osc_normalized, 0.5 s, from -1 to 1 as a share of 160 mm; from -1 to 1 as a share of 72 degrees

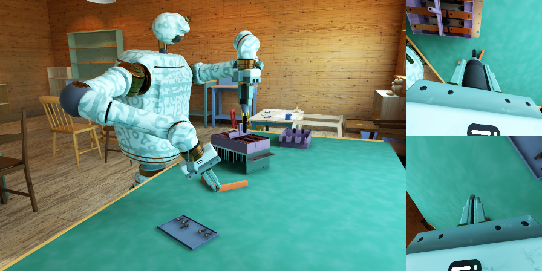R 479 -362 86, 37 36 -86, -73 -46 -50, 4. L 480 -62 306, 0 0 -100, 82 -57 0, 37. Base. Camera 800 -1144 445, -41 88 -23, 91 41 -1

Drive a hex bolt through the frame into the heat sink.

[-0.004, 0.582, 0.166, -0.070, -0.398, 0.380, 0.99, 0.000, 0.000, 0.000, 0.000, 0.000, 0.000, 0.51, 0.000, 0.000, 0.000]
